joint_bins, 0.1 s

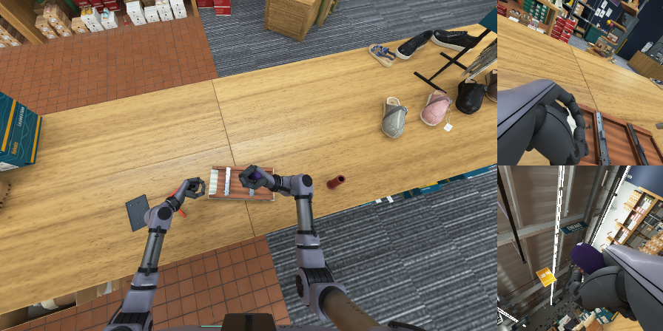R joints 2 -5 90 111 -86 -17, 370 36 1063, -53 83 19, 79 39 48, 0, tips 35 64 103, 21 39 66, 5 38 66, -11 34 62, -26 31 59. L joints -16 14 102 64 -40 18, 418 193 855, 16 -86 -48, -96 -26 14, 0, tips 16 -40 108, 21 -51 109, 5 -45 63, -12 -43 55, -28 -40 50. Torso joints 558. Base. Head 0 69. Camera 216 0 1645, 36 0 -93, 0 -100 0

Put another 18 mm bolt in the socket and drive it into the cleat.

128 128 128 128 128 128 0 128 128 128 128 128 128 128 128 129 128 128 128 128 128 128 130 117 123 136 133 120 0 128 128 128 128 128 128 128 128 128 128 128 128 128 128 128 128 128 128 128 128 128
